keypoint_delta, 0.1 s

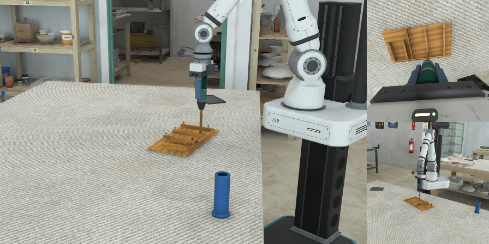R 70 403 1639, 0 100 -1, 44 1 90, 35. Base. Camera 1335, 0 30 95, 100 -1 0

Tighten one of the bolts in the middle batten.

R501504499504500510495499493
